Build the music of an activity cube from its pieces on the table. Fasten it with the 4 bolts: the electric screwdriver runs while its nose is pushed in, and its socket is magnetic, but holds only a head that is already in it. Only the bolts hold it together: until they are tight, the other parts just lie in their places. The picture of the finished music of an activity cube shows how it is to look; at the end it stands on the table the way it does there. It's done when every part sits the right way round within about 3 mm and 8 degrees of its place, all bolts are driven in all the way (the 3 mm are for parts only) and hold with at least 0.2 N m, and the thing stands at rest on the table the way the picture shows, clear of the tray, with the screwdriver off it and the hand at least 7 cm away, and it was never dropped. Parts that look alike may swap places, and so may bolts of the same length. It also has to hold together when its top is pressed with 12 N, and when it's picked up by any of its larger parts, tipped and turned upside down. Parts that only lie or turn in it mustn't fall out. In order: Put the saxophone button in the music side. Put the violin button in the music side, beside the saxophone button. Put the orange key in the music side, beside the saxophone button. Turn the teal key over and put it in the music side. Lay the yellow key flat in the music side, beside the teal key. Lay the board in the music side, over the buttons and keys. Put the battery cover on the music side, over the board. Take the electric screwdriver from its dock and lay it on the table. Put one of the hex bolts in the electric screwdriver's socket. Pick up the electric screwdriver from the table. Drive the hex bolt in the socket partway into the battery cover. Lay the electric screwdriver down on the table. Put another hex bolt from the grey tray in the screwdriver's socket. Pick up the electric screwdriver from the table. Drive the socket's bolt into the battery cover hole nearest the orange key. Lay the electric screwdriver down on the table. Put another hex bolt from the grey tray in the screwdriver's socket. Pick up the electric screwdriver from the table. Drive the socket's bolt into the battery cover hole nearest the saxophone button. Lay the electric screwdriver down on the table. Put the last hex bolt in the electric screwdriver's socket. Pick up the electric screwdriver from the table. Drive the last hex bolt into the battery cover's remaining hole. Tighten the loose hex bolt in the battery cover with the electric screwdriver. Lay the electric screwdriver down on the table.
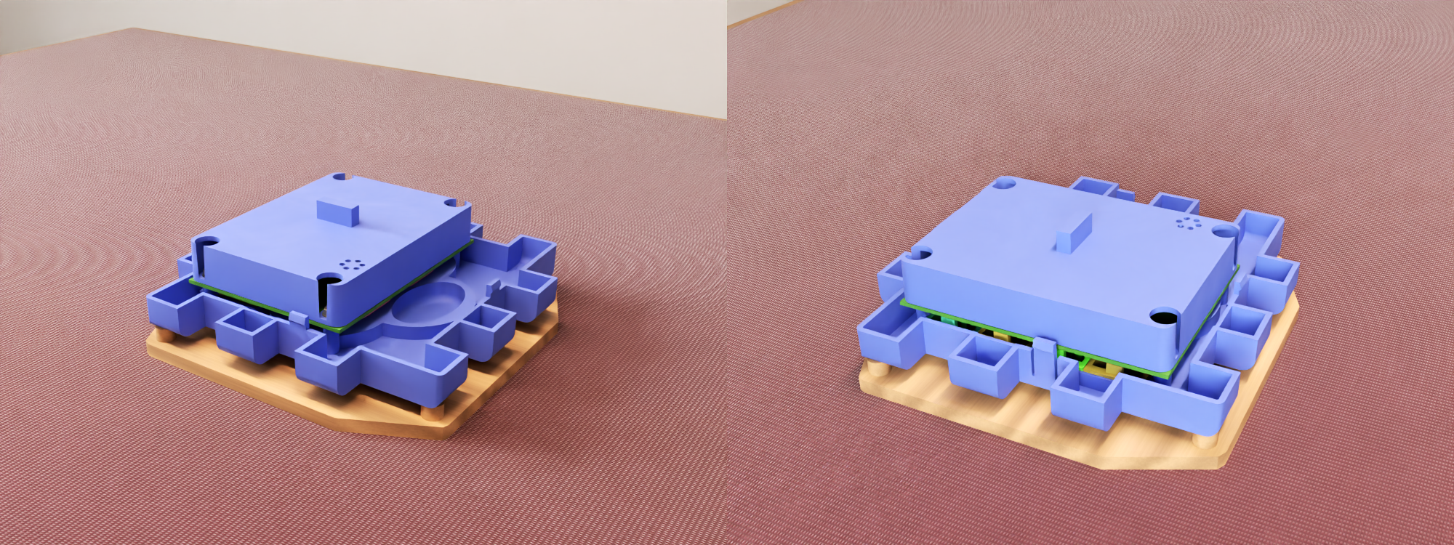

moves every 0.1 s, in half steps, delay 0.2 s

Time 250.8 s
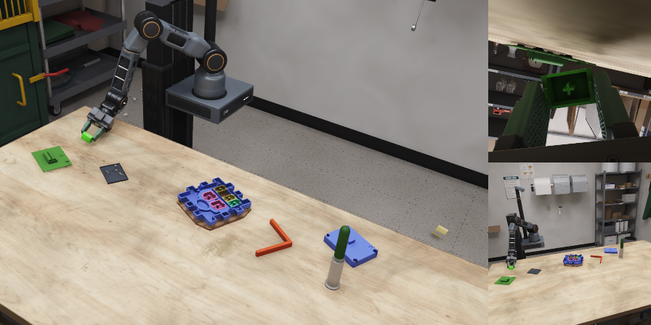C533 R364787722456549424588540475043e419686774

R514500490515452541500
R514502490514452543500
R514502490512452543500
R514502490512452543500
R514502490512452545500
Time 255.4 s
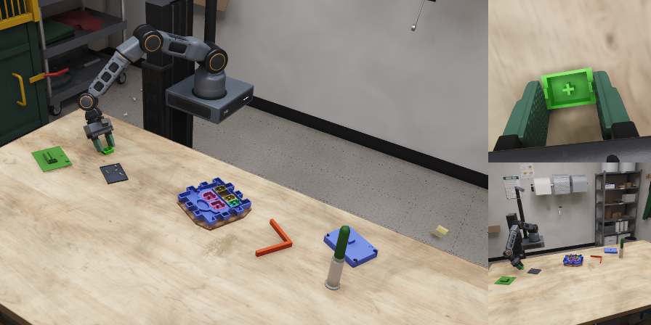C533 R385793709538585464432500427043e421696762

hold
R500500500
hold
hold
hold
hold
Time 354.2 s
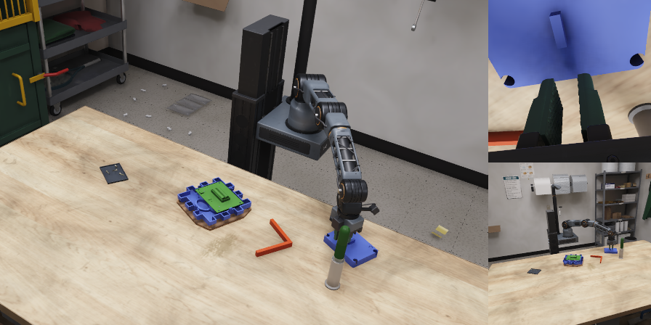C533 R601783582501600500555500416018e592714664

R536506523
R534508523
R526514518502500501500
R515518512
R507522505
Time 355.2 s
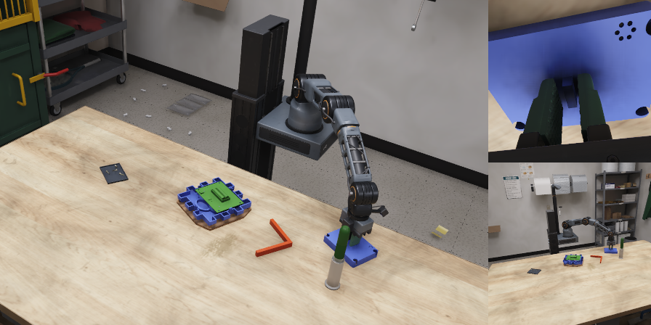C533 R611790588499600500555501416018e597709666

R500500500500500500482
hold
hold
hold
hold
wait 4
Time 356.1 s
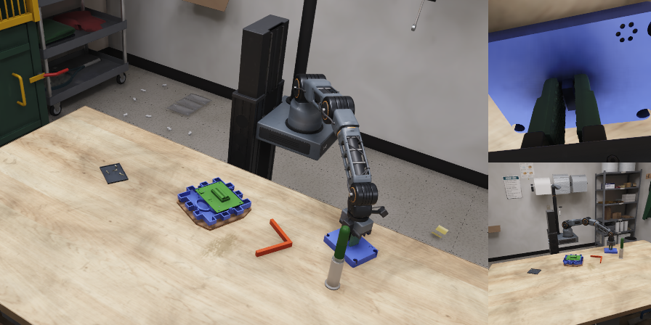C533 R611791588499600500555501416009e597709665

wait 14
R500496500
R500492500
R500486500
R498478499
R496468501500504500500
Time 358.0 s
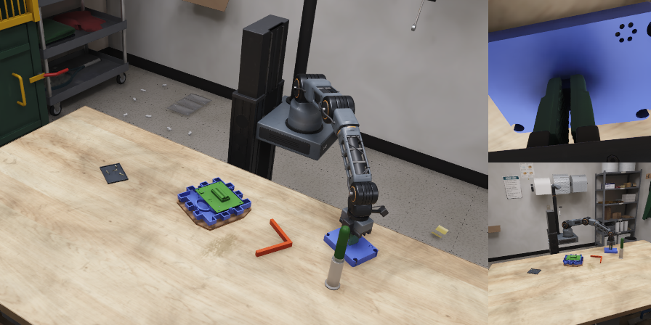C533 R611790588499600500555501416007e597709666

R490460505500510500500
R480450510500518500500
R470442513500528500500
R458442517500540500500
R448450522500550500500
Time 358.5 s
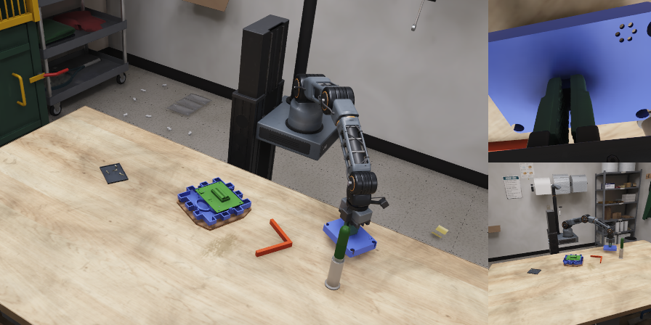C533 R608781589500600500548501413007e596701667

R439466523500558500500
R436482526500562500500
R431494527500564500500
R431498528499564502500
R431500528501566503500
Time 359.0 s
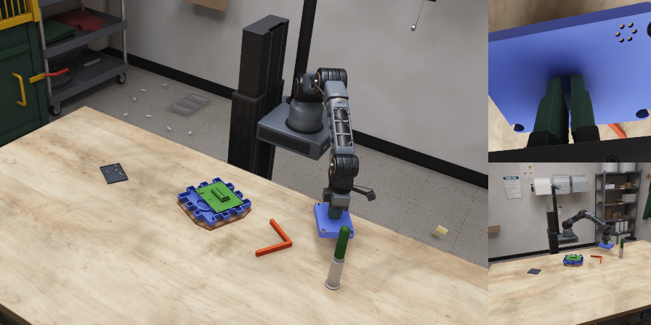C533 R592770596500600500496500400007e588687673

R432498529500566500500
R431498528500566500500
R429500528500566500500
R431500527500566500500
R431498528500566500500
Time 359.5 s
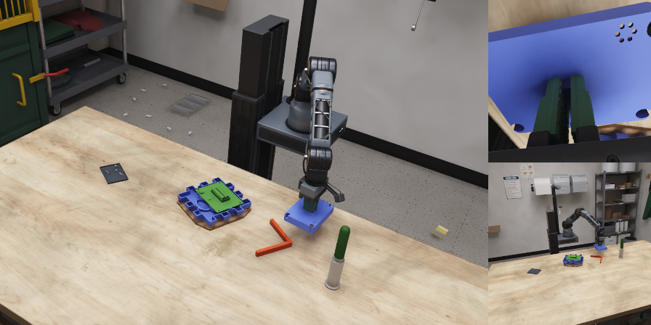C533 R573770603500600500439500421007e580680677

R431496528500566500500
R431498528500566500500
R431500528500566500500
R431500528500566500500
R431500528499566502500
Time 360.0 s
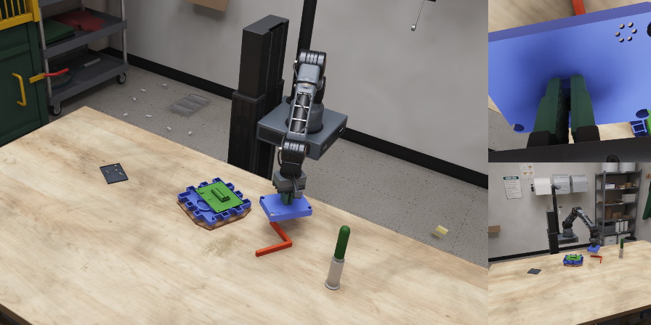C533 R556770610500600500406500466007e571676681

R431498528499566502500
R433498527500564500500
R433500527500566500500
R433504527500566500500
R432508529500564500500
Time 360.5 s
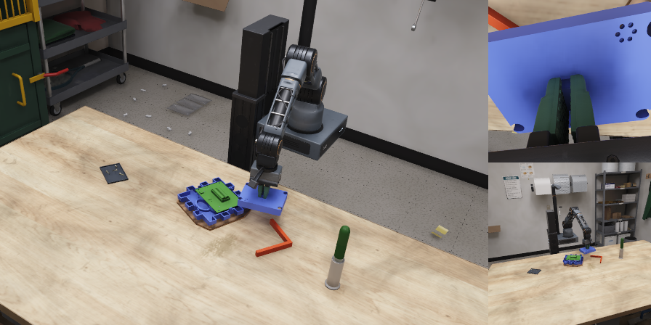C533 R535769618500600499406500533007e562675685

R438510527500558500500
R446512521500552500500
R460512516500538500500
R473510511500524500500
R485504505499512502500
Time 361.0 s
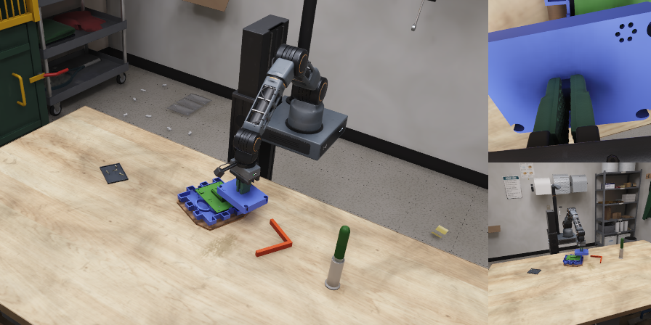C533 R520772625500600500434500575007e554676688

hold
hold
R503500499500500500500
hold
hold
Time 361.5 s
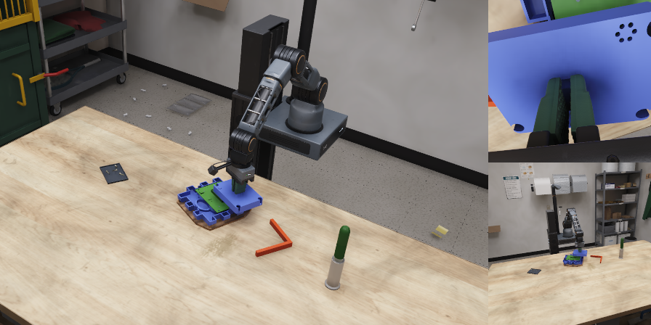C533 R516773626500600499443500582007e552677688

R500498500
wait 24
R495500502
R492500506
R483502511
R475502517
R467504520501500498500
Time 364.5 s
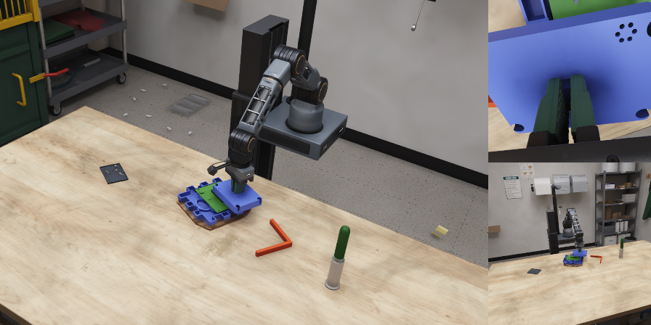C533 R516773626500600499444500583007e552677688

R462504523
R462504523
R463504525
R467506522
R472508518
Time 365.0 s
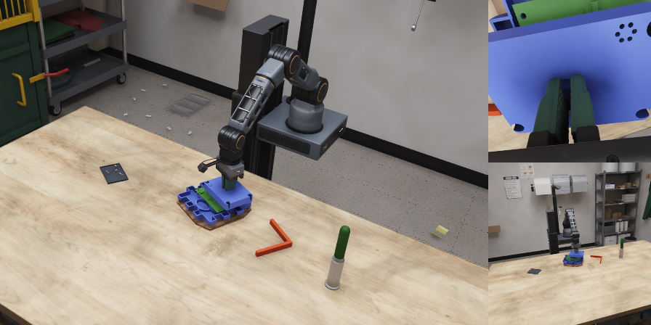C533 R507774632501600500444501583007e547678690

R481512512
R488516509
R494516504
R497514501
R500512500
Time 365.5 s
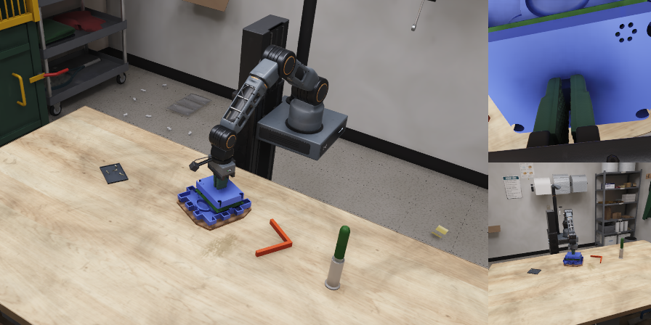C533 R500777636501600500444501583007e544680691

R500508500
R500504500
hold
hold
R502500501
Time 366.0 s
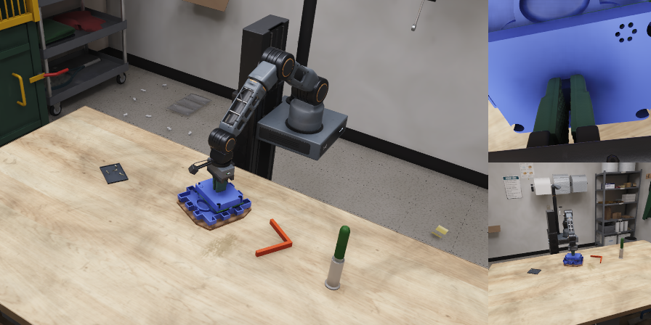C533 R500780636500600500444501583007e543681690

hold
R501500498501500498500
hold
hold
hold
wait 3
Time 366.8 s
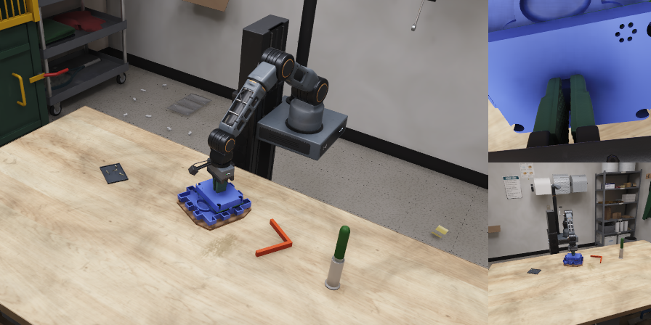C533 R500781636501600500444501583007e543682690

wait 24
R502498501
hold
R502500501
hold
hold
hold
hold
hold
hold
hold
hold
hold
hold
hold
hold
hold
hold
hold
hold
hold
hold
hold
hold
hold
hold
R500498500499500502500
R500498500499500504500
hold
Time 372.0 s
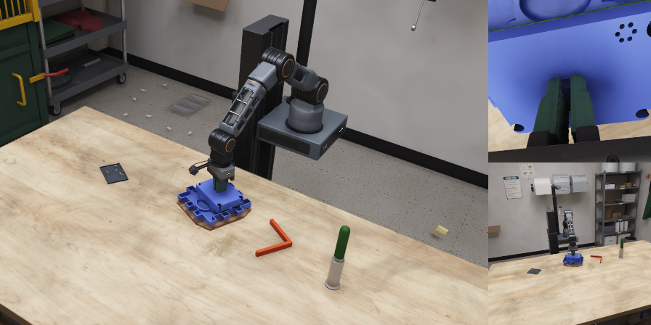C533 R500781636501600500444501583007e543681690

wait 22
R500500500500500500514
R500500500500500500508
hold
hold
hold
hold
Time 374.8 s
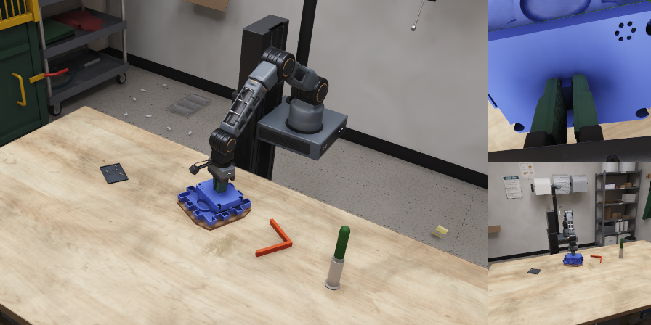C533 R500781636500600499444500583015e543681690

hold
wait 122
R500498500
R500494500
R500488500
R502482501
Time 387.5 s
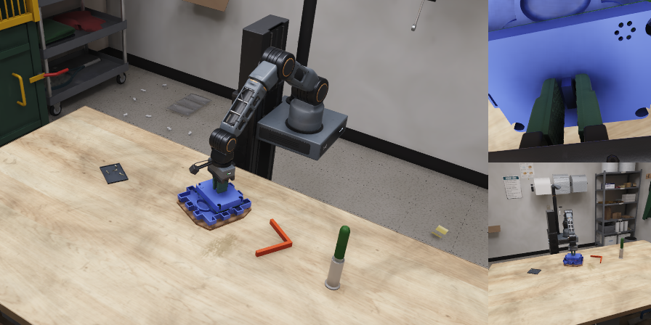C533 R500780636500600499444500583015e543681690

R505476498498502499500
R515474488495506496500
R529472472491514490535
R550476456484522484500
R568476441478530477500
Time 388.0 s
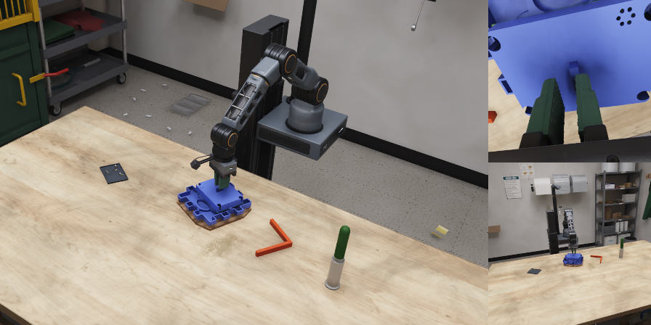C533 R503774634502600497446504584015e545678692

R578478430475536474500
R582478425477538470500
R584480424478540467500
R582480425479540465500
R582478425479540463500
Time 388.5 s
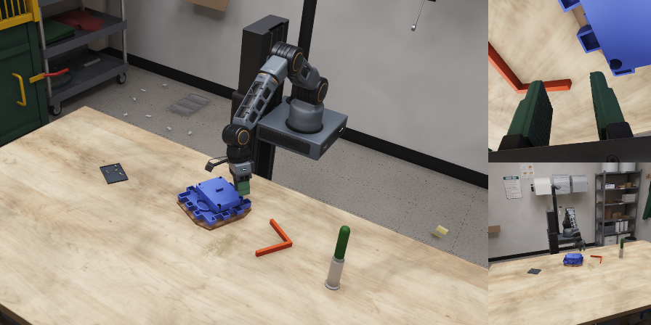C533 R522768617520595474478530593043e550676691

R584476426482540462500
R584476424484540460500
R584478424487540459500
R582480423488538457500
R582478423490538456500
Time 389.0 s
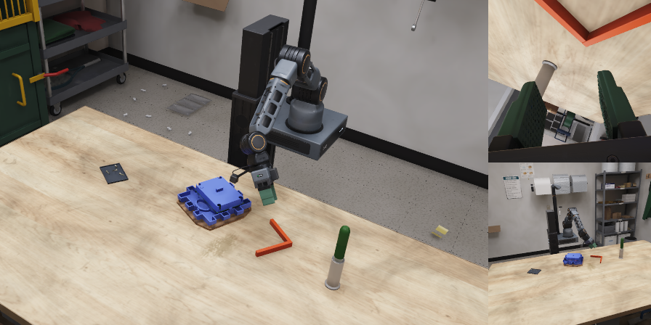C533 R544762597535579450526544586050e556676687

R580476424493538455500
R582476425493536453500
R581478427496534452500
R579478428498534451500
R572478434499530455500
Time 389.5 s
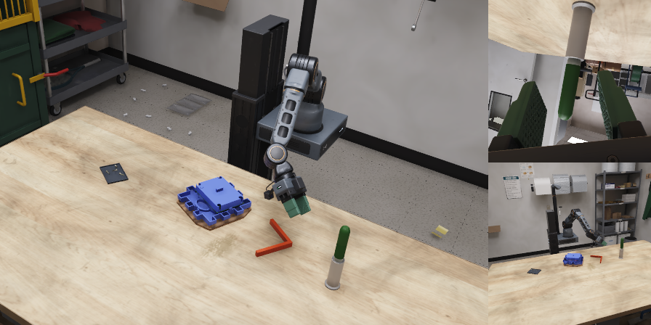C533 R566756576543558431569529567050e564680680

R560482445499524461500
R539488461499518472500
R523494478500512483500
R510498491
hold
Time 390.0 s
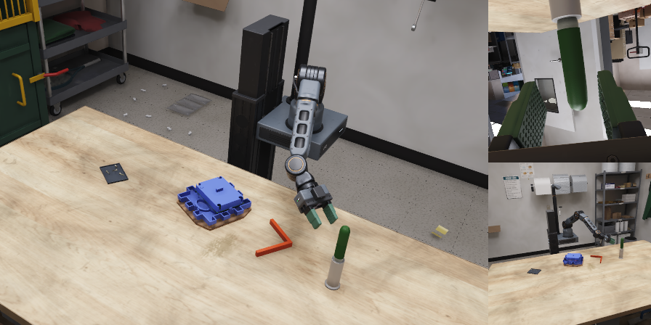C533 R581752563544543422587502550050e572687674

hold
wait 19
R501500498500500500494
R505504493
R509508486
R515512476
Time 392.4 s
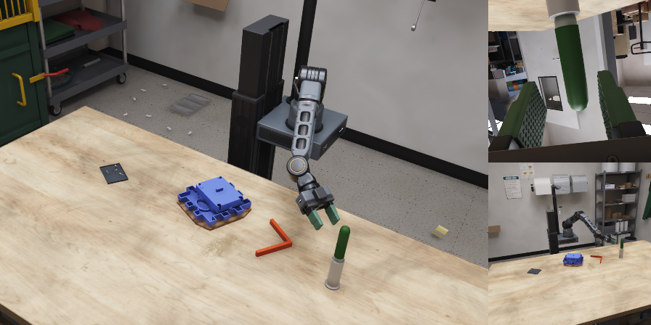C533 R582751561544542420588500548049e572687673

R520516467
R522518461
R523516459
R522512463
R518508468
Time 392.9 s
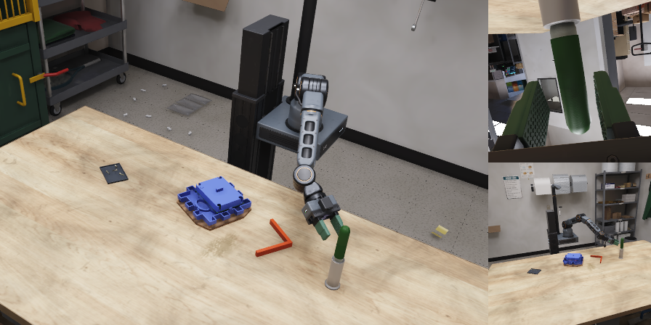C533 R587755554544542421588500548044e574696669

R511506474
R509504480
R509502486
R505500491
R501500496
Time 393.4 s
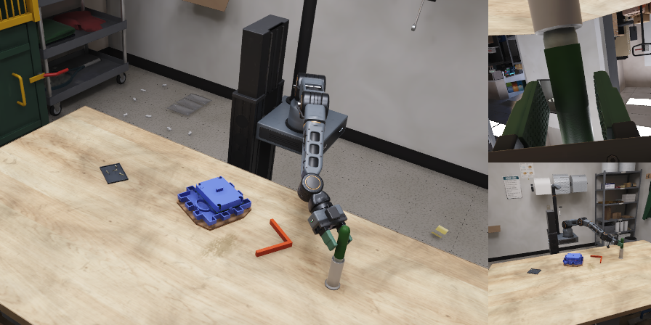C533 R591757546544542421588500548044e576707665

hold
R500500500500500500460
R500500500500500500460
R500500500500500500460
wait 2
R500500500500500500465
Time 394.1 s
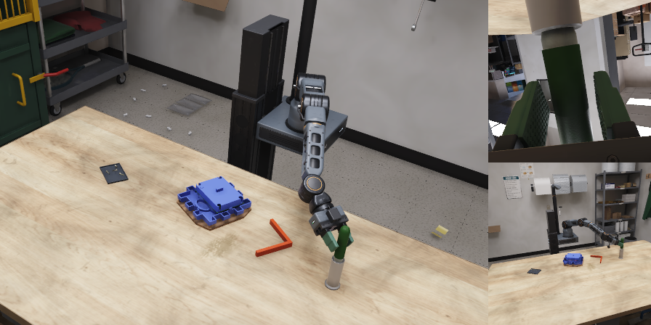C533 R592757545544542420588500548044e577709665

hold
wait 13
R500494500
R500486500
R500468500
R499450502
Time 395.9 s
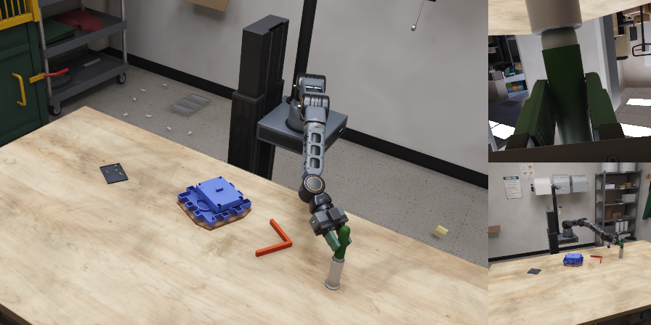C533 R592757545544542421588500548030e577709665

R499434502
R499426502499498497500
R499418502
R497414501
R497412501499500502500
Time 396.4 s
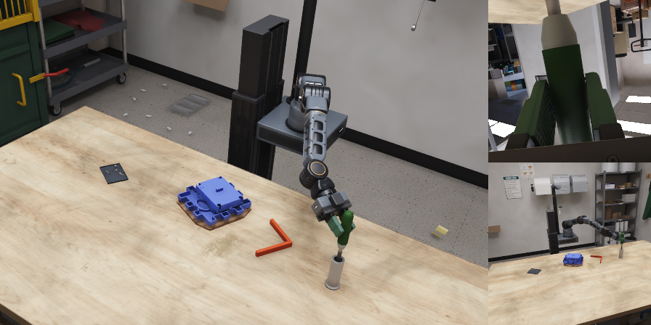C533 R592744545544542421587499549030e577702667

R494418506501502504500
R484430516502502507500
R467442528504502512500
R447460543504502518500
R433476557505502523500
